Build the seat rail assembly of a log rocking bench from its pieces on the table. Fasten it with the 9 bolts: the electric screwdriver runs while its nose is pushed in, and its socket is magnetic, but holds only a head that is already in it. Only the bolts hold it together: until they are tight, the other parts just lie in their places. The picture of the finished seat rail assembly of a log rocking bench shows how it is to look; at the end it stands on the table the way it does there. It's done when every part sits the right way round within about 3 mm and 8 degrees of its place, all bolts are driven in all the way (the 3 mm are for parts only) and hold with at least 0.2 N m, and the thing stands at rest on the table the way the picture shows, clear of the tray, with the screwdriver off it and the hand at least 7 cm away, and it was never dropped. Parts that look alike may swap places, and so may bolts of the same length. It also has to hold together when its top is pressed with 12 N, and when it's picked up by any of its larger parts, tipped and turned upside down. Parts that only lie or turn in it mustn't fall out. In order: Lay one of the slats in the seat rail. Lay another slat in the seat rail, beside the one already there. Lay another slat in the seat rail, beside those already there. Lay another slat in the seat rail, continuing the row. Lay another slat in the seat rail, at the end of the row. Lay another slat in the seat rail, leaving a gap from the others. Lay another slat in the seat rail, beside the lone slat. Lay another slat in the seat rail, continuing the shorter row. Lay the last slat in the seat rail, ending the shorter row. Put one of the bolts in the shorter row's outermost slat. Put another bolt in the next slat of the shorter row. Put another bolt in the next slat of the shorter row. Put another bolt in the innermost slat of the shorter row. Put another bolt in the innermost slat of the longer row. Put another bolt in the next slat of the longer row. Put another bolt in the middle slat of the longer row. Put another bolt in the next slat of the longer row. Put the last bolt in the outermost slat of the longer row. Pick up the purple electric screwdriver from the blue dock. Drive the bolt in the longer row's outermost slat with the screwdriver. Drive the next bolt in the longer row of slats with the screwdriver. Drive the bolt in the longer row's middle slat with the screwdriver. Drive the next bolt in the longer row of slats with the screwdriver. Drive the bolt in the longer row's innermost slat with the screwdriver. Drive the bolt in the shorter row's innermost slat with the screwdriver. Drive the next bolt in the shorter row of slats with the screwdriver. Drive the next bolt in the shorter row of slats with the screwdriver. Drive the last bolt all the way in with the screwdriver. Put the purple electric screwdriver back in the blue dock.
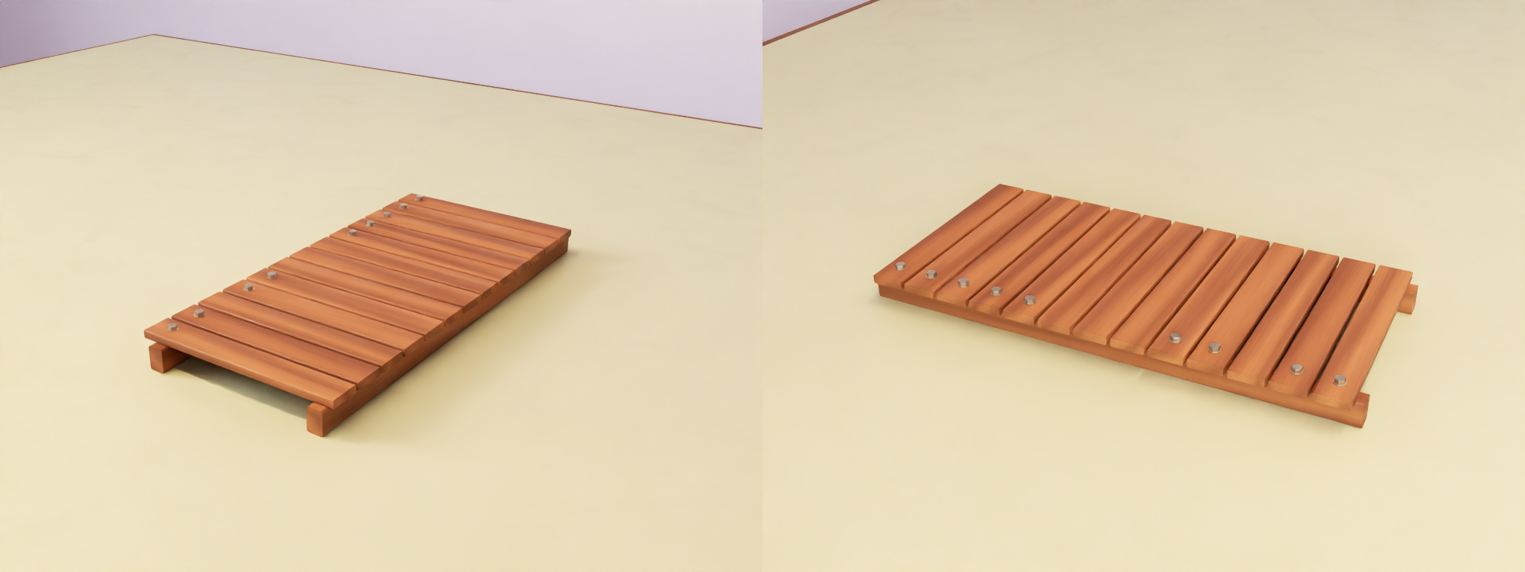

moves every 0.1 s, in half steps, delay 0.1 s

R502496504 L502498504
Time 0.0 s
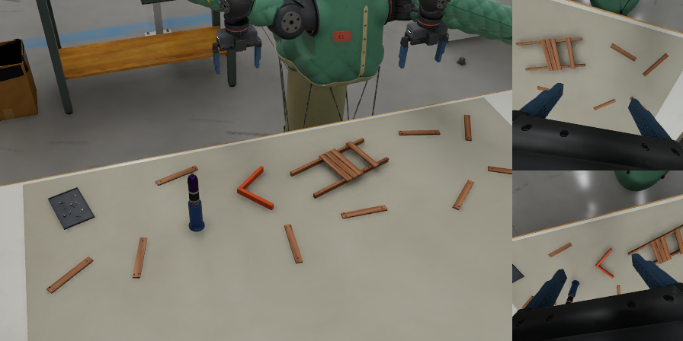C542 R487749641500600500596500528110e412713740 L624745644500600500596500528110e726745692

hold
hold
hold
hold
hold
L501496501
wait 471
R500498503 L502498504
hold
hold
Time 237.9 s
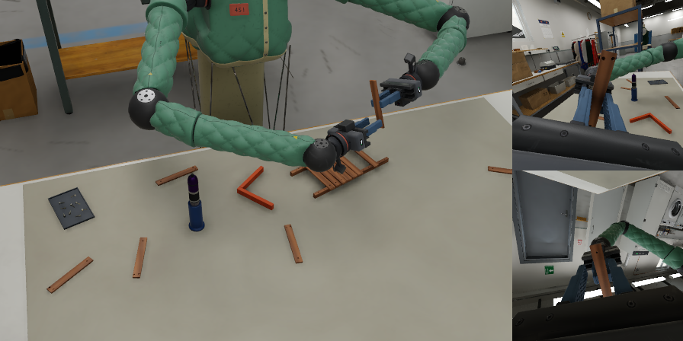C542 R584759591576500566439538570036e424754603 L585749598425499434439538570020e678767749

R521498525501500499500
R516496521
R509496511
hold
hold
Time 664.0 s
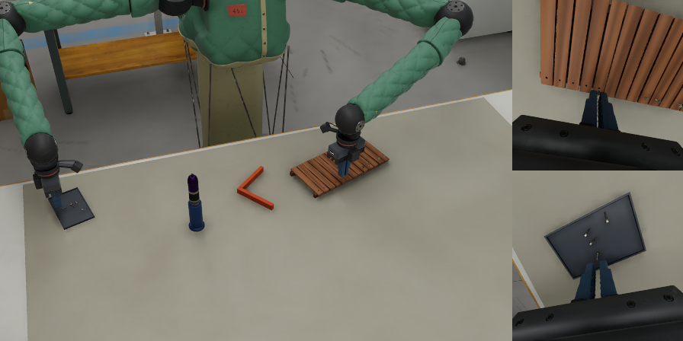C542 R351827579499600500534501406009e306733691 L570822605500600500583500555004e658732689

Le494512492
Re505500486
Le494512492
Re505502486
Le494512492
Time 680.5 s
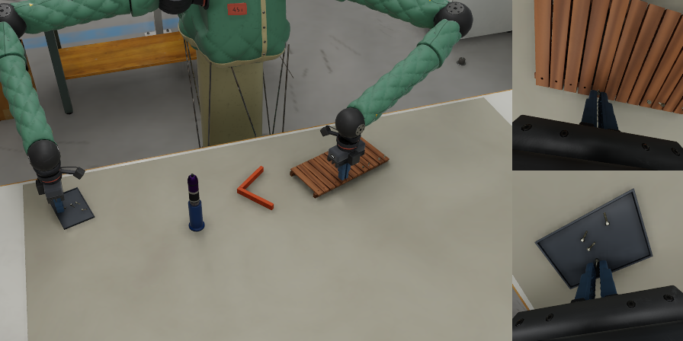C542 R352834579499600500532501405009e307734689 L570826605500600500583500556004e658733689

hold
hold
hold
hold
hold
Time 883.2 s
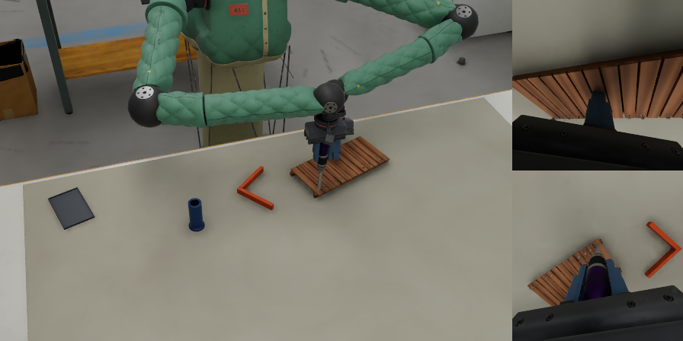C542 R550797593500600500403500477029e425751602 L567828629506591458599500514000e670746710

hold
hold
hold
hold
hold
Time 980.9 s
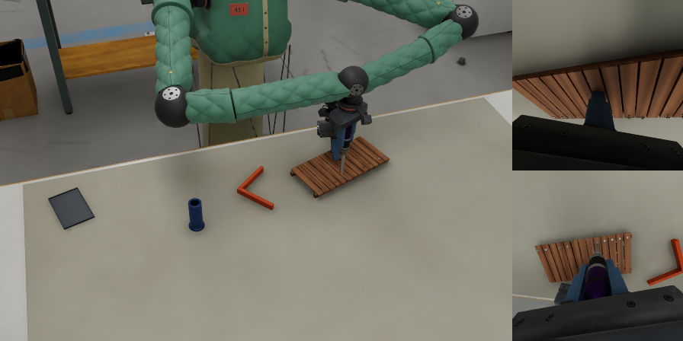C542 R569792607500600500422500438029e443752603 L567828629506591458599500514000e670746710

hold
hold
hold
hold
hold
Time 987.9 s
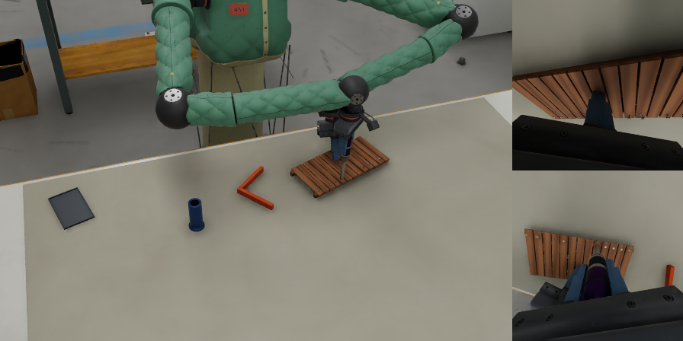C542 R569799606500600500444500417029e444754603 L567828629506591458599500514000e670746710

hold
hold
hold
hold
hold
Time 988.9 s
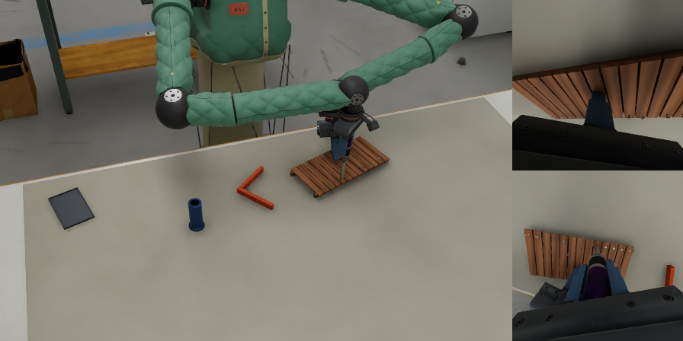C542 R569800606500600500445500417029e444754603 L567828629506591458599500514000e670746710

hold
Re503498500
hold
hold
hold
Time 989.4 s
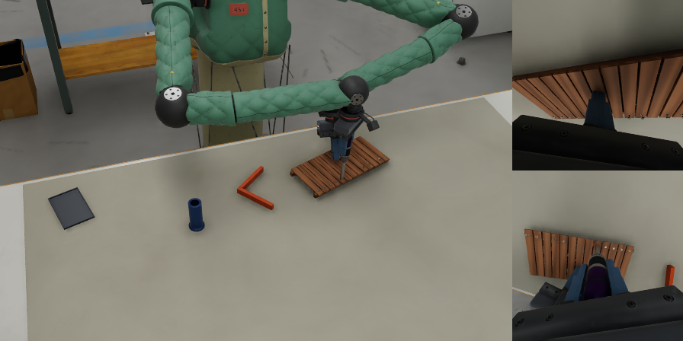C542 R569800606500600500445500417029e444753603 L567828629506591458599500514000e670746710

R499500501
R499492501
R499480501
R500470500
R509458508
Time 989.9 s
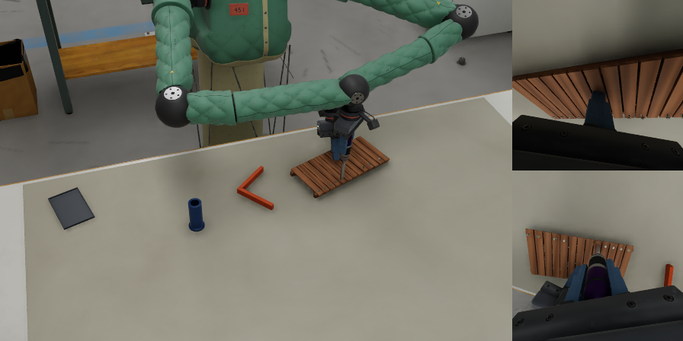C542 R569797606500600500444500417029e444752603 L567828629506591458599500514000e670746710

R522464520
R538478530
R546492535
R548498539
R547498541
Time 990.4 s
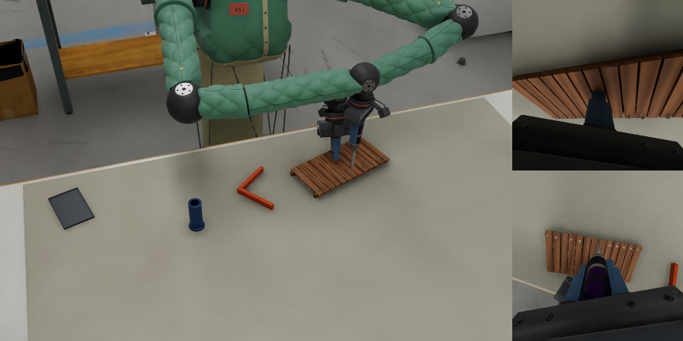C542 R579792613500600500444500417029e452749603 L567828629506591458599500514000e670746710

R539496537
R532496530
R519496518
hold
hold
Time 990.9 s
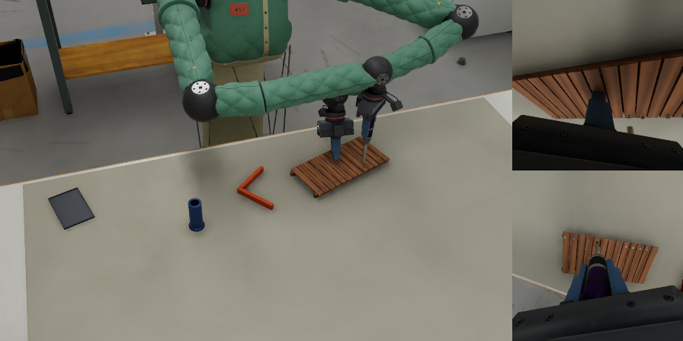C542 R588792620500600500444500417029e462749605 L567828629506591458599500514000e670745710

hold
hold
hold
hold
hold
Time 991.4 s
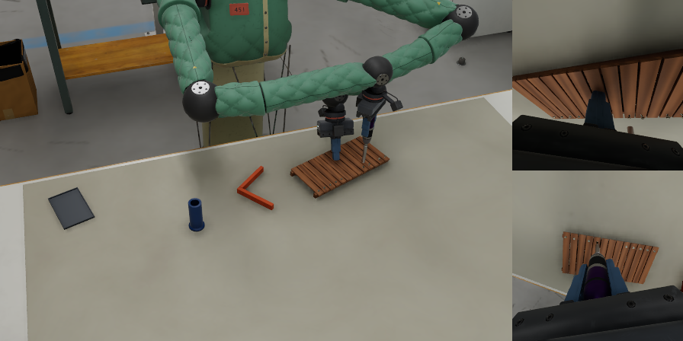C542 R588792620500600500444500417029e462749605 L567828629506591458599500514000e670745710

hold
hold
hold
hold
hold
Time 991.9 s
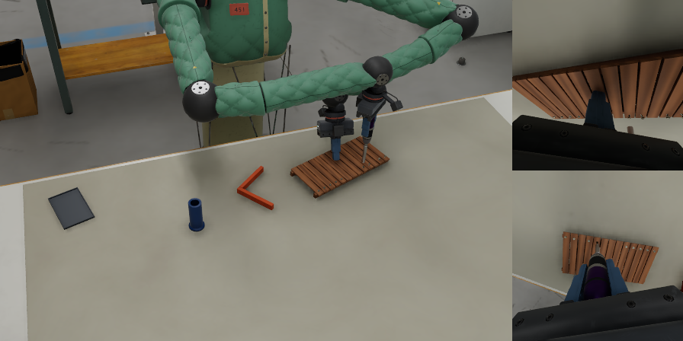C542 R588792620500600500444500417029e462749605 L567828629506591458599500514000e670745710

hold
hold
hold
hold
hold
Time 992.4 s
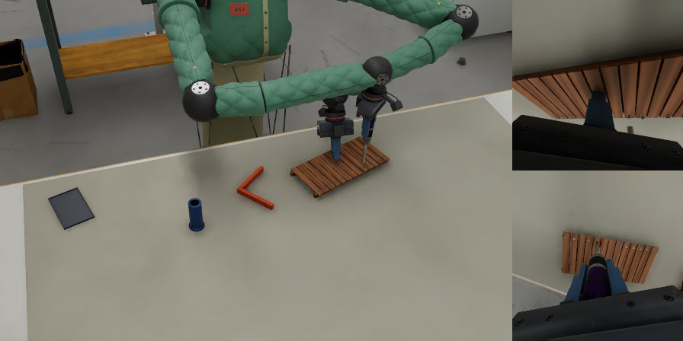C542 R588792620500600500444500417029e462749605 L567828629506591458599500514000e670745710

hold
hold
hold
hold
hold
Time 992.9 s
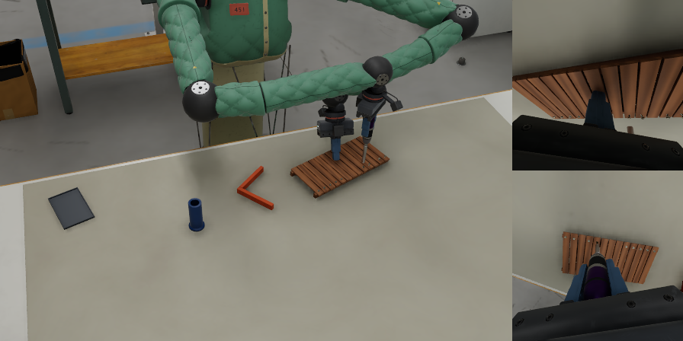C542 R588792620500600500444500417029e462749605 L567828629506591458599500514000e670745710

hold
hold
hold
hold
hold
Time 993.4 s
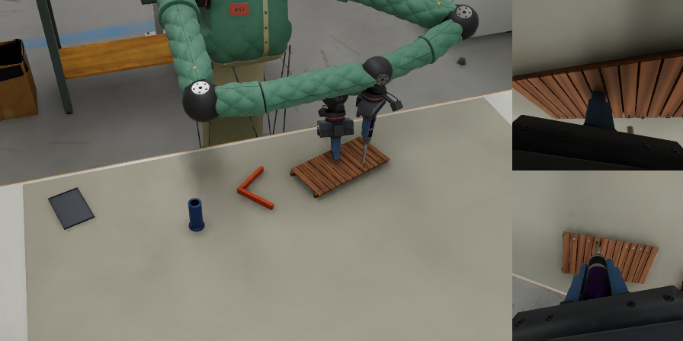C542 R588792620500600500444500417029e462749605 L567828629506591458599500514000e670745710

hold
hold
hold
hold
hold
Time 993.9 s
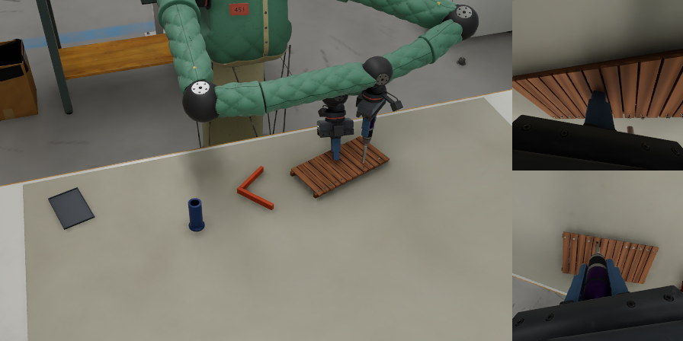C542 R588792620500600500444500417029e462749605 L567828629506591458599500514000e670745710

hold
hold
hold
hold
hold
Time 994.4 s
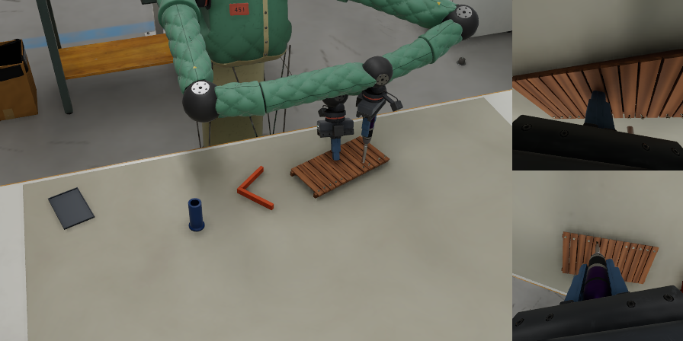C542 R588792620500600500444500417029e462749605 L567828629506591458599500514000e670745710

hold
hold
hold
hold
hold
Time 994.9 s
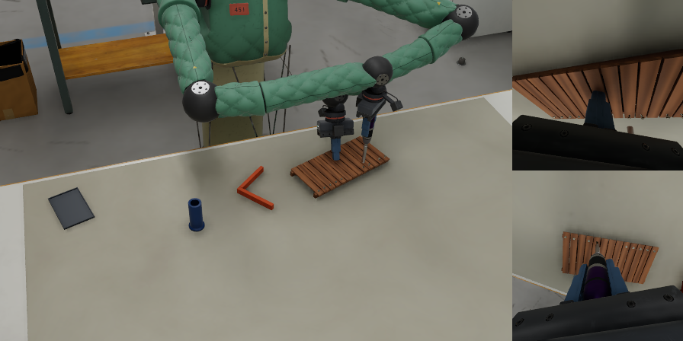C542 R588792620500600500444500417029e462749605 L567828629506591458599500514000e670745710

hold
hold
hold
hold
hold
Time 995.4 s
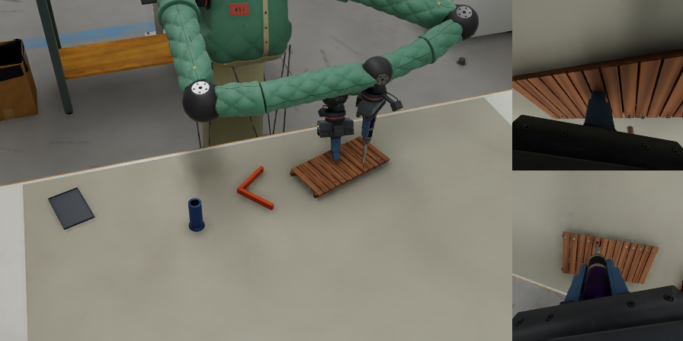C542 R588792620500600500444500417029e462749605 L567828629506591458599500514000e670745710

hold
hold
hold
hold
hold
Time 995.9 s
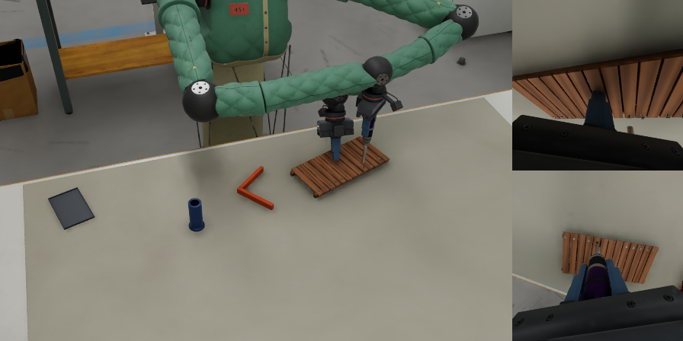C542 R588792620500600500444500417029e462749605 L567828629506591458599500514000e670745710

hold
hold
hold
hold
hold
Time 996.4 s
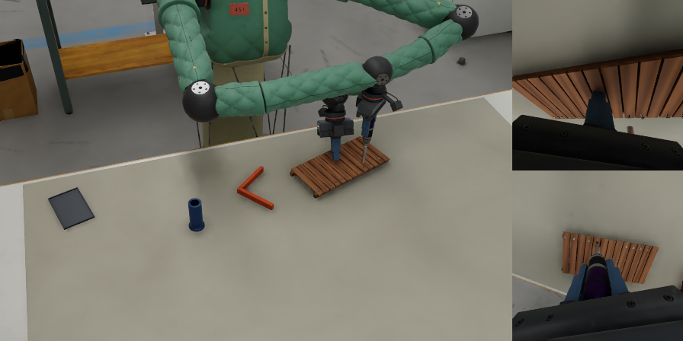C542 R588792620500600500444500417029e462749605 L567828629506591458599500514000e670745710

hold
hold
hold
hold
hold
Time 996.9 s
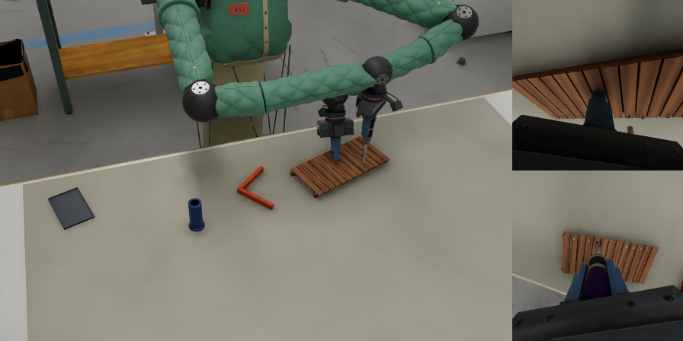C542 R588792620500600500444500417029e462749605 L567828629506591458599500514000e670745710

hold
hold
hold
hold
hold
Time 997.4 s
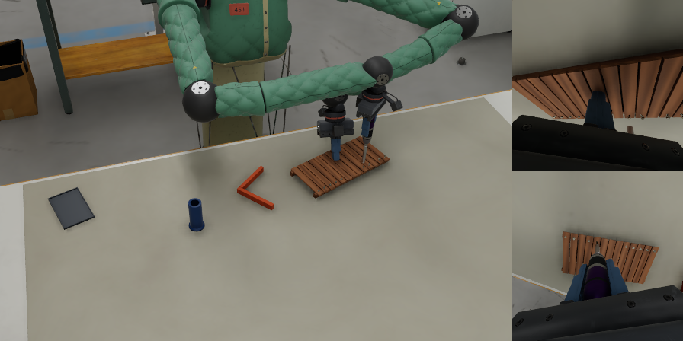C542 R588792620500600500444500417029e462749605 L567828629506591458599500514000e670745710

hold
hold
hold
hold
hold
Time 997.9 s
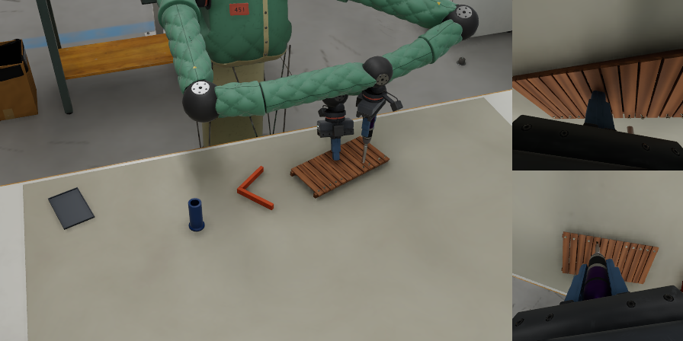C542 R588792620500600500444500417029e462749605 L567828629506591458599500514000e670745710

hold
hold
hold
hold
hold
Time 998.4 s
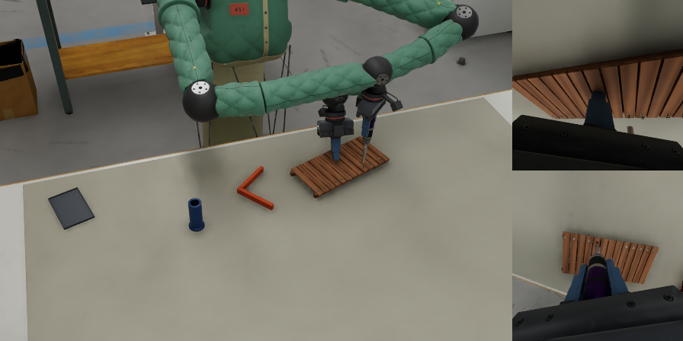C542 R588792620500600500444500417029e462749605 L567828629506591458599500514000e670745710

hold
hold
hold
hold
hold
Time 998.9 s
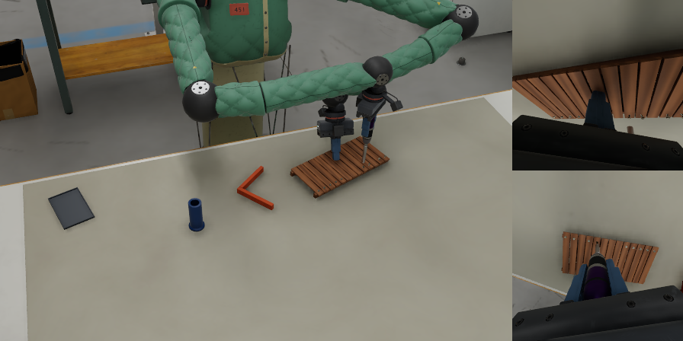C542 R588792620500600500444500417029e462749605 L567828629506591458599500514000e670745710

hold
hold
hold
hold
hold
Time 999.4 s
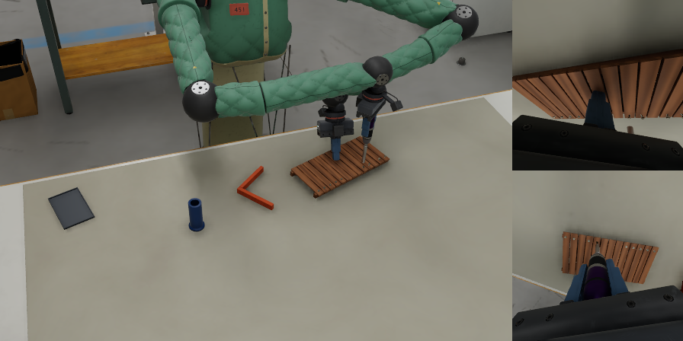C542 R588792620500600500444500417029e462749605 L567828629506591458599500514000e670745710

R499496501500502500500
R500500500500520500500
R500506500500538500500
R501508501500546500500
R503508500500546500500
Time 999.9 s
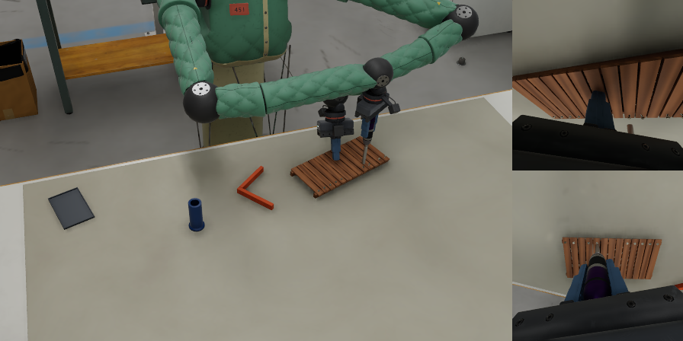C542 R588794620500600500430500429029e463750605 L567828629506591458599500514000e670745710

R501506499500534500500
R500506500500524500500
R499504501499512499500
R499502501
R496500502500500500500
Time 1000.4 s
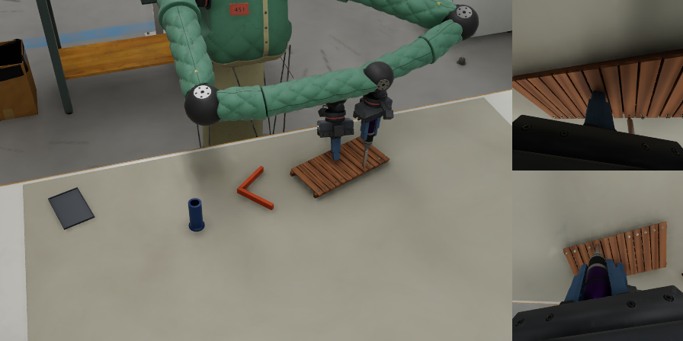C542 R589796619500600500415500447029e464753606 L567828629506591458599500514000e670745710

hold
hold
R499498501
hold
hold
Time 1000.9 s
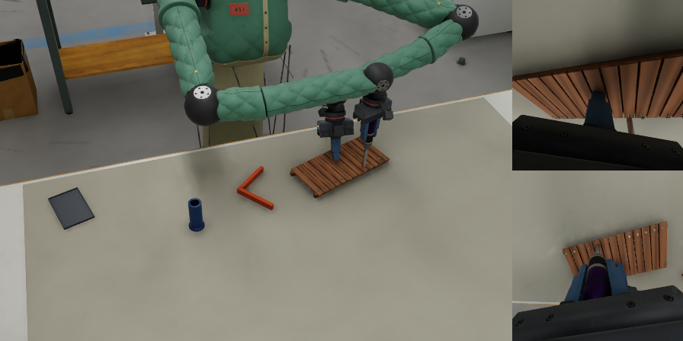C542 R589797619500600500415500447029e463753606 L567828629506591458599500514000e670745710

hold
R497498500
R499498501
hold
hold
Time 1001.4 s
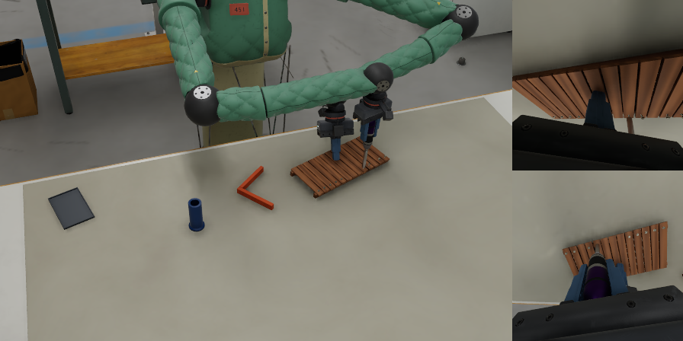C542 R589797619500600500415500447029e463753606 L567828629506591458599500514000e670745710

hold
hold
R499496501
hold
hold
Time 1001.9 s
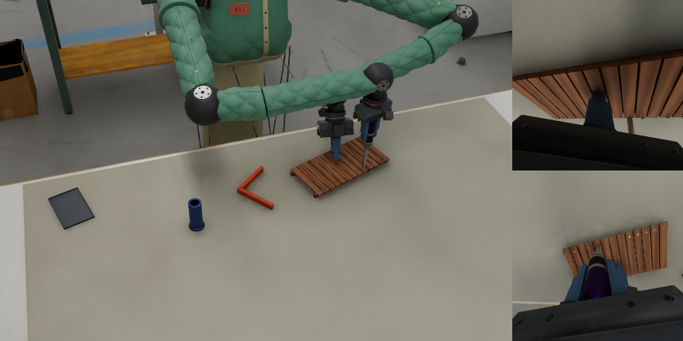C542 R589797619500600500415500447029e464753606 L567828629506591458599500514000e670745710

hold
hold
hold
hold
R499500501
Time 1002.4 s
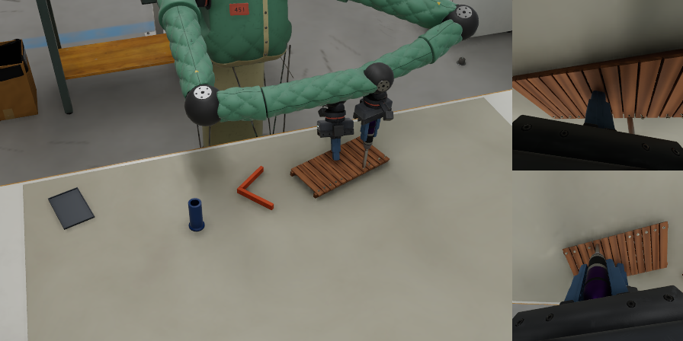C542 R589797619500600500415500447029e464753606 L567828629506591458599500514000e670745710

R499504501
R497508500
R497510500
R497506500
hold
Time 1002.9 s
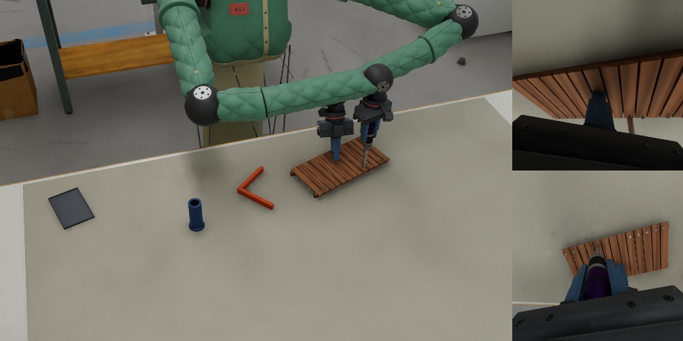C542 R589798619500600500415500447029e464754606 L567828629506590458599500514000e670746710

R499506501
hold
R499506501
R499506501
R499508501
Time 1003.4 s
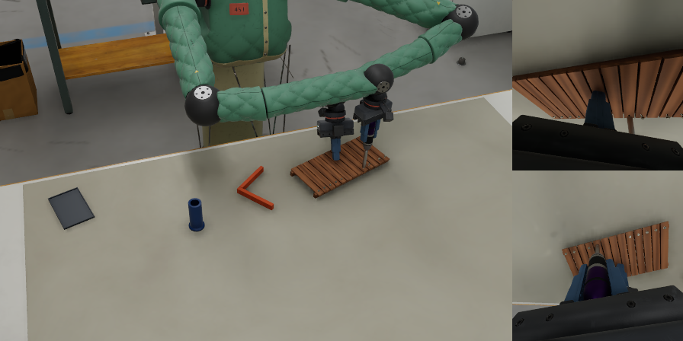C542 R589798619500600500415500447029e464754606 L567828629506590458599500514000e670746710

hold
hold
hold
R497506500
hold
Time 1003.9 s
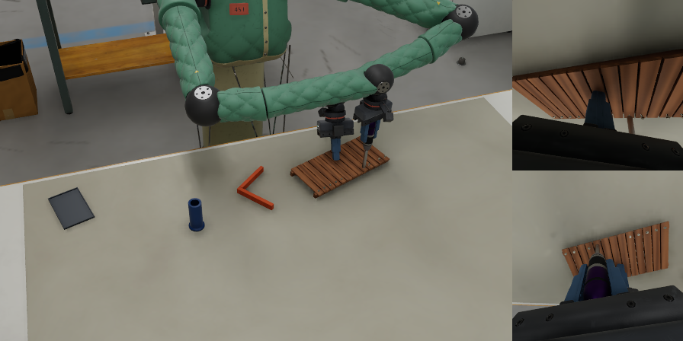C542 R589799619500600500415500447029e464754606 L567828629506591458599500514000e670746710

R497508500
hold
hold
R499506501
hold
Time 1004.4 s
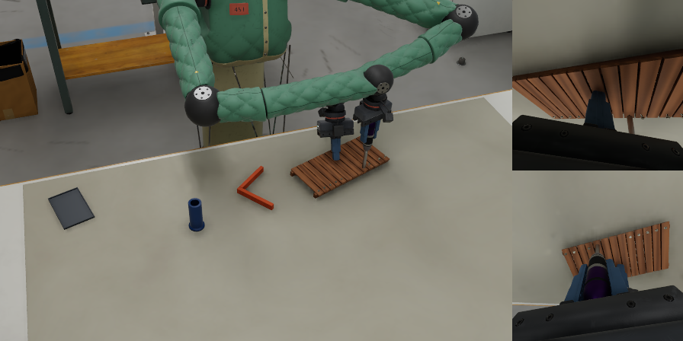C542 R589799619500600500415500447029e464754606 L567828629506590458599500514000e670746710

R499508501
hold
hold
hold
hold
